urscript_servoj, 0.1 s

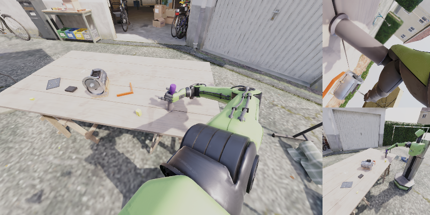R joints -27 74 73 66 -33, 445 -467 126, 98 18 -5, -18 98 -10, 55, tips 15 -1 124, 15 95 127, 6 43 76, -9 39 70. Torso joints 623. Base. Head -48 50. Camera 102 -57 614, 43 -48 -77, -74 -67 0
servoj([-0.4650, 1.2852, 1.2723, 1.1568, -0.5811])
rq_move(109)
set_thumb([0.015, -0.001, 0.124])
set_index([0.015, 0.095, 0.127])
set_middle([0.006, 0.043, 0.076])
set_ring([-0.009, 0.039, 0.070])
set_torso([0.623])
set_base([0.000, 0.000, 0.0000])
set_head([-0.8376, 0.8710])

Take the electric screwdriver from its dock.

servoj([-0.4644, 1.2849, 1.2663, 1.1664, -0.5818])
rq_move(115)
set_thumb([0.015, 0.004, 0.124])
set_index([0.015, 0.101, 0.125])
set_middle([0.006, 0.043, 0.074])
set_ring([-0.010, 0.041, 0.066])
set_base([0.000, 0.000, -0.0001])
set_head([-0.8361, 0.8719])
